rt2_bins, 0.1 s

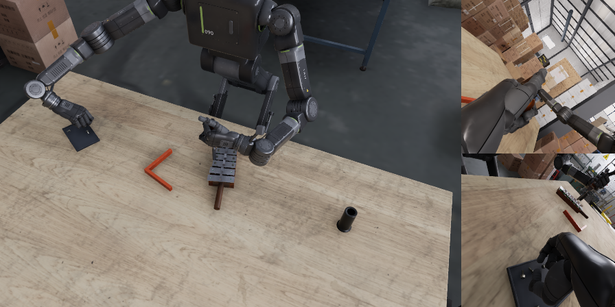R 468 -426 19, -2 10 -99, -28 96 10, 4, tips 17 34 107, 18 61 108, 6 44 74, -10 40 66, -21 39 60. L 410 98 234, -55 -81 20, -83 55 -10, 0, tips 69 -94 79, 22 -33 70, 5 -29 61, -12 -28 58, -29 -50 72. Base. Camera 1167 517 1083, -58 -25 -77, -40 91 1

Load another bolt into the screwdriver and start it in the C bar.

0 128 128 126 128 128 128 246 128 128 128 128 128 128 128 128 128 128 128 128 128 128 128 128 128 128 128 128 128 255 128 128 128 128 128 128 128 128 128 128 128 128 128 128 128 128 128 128
